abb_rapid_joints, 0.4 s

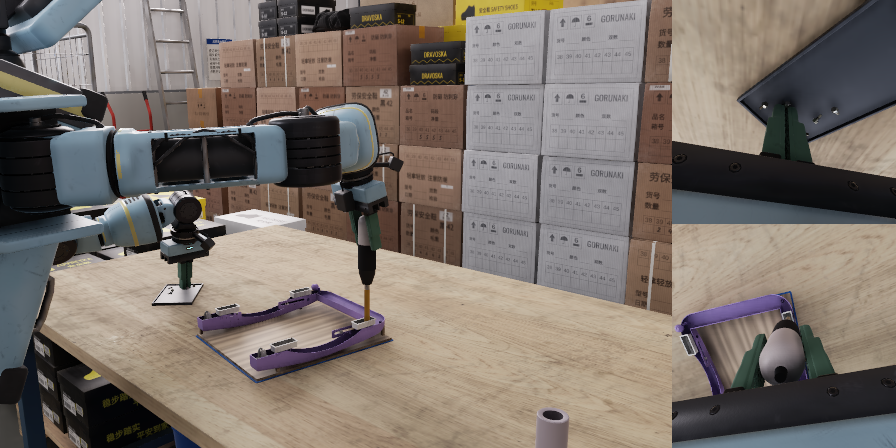R joints 115 36 -93 77 83 -81 50, 635 -256 212, 21 -3 -98, -16 -99 0, 35. L joints 60 23 -27 75 25 -104 103, 564 324 16, 1 15 -99, -100 5 -1, 2. Torso joints 440. Base. Camera -234 -1089 514, 67 71 -22, 72 -69 -2
T_ROB_R: MoveAbsJ [114.6,36.3,-93.1,76.7,82.7,-80.6,50.1], vmax, fine, tool0;
T_ROB_R: g_MoveTo 35.4;
T_ROB_L: MoveAbsJ [60.5,23.1,-27.1,75.0,25.4,-103.6,103.1], vmax, fine, tool0;
T_ROB_L: g_MoveTo 1.6;
Set_torso [439.7];
Set_base [0.0,0.0,0.0];

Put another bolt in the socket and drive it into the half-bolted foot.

T_ROB_R: MoveAbsJ [114.4,36.3,-93.2,76.6,82.6,-80.4,50.1], vmax, fine, tool0;
T_ROB_R: g_MoveTo 0.0;
T_ROB_L: MoveAbsJ [60.5,23.1,-27.1,74.8,25.3,-103.5,103.1], vmax, fine, tool0;
T_ROB_L: g_MoveTo 0.1;
Set_base [-0.1,0.0,0.0];
